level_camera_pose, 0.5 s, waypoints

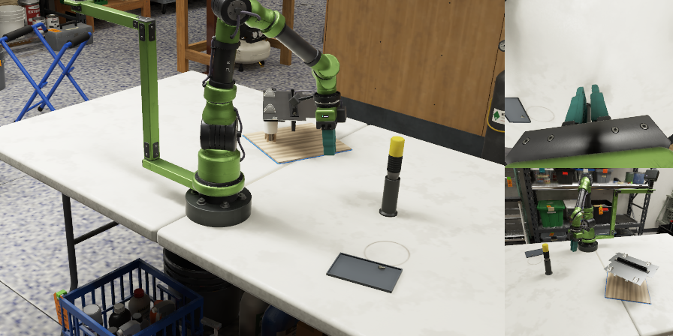R 223 718 1640, 12 99 -5, 23 2 97, 13. Camera 1618, 1 43 90, 100 -3 0
R556679660512599495523502597013

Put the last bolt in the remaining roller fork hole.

R562682642508599490571502571013
